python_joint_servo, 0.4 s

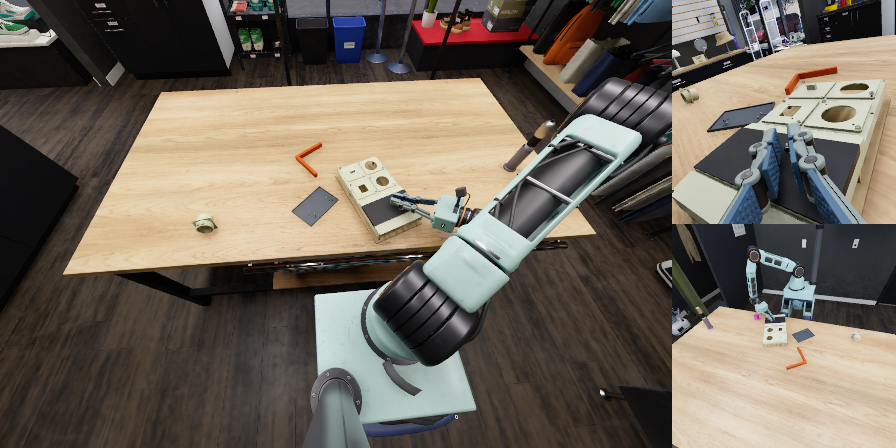R joints 54 61 -4 113 68 84 5, 401 -113 835, 55 81 -19, 83 -56 0, 11. Torso joints 309. Base. Camera -13 129 1428, 50 -5 -87, -9 -100 0
arm.servo_j([0.949, 1.056, -0.062, 1.973, 1.180, 1.469, 0.087])
arm.gripper.move(0.011)
torso.move(0.309)
base.move(0.000, 0.000, 0.000)

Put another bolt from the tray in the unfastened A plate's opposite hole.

arm.servo_j([0.949, 1.072, -0.061, 1.964, 1.181, 1.465, 0.082])
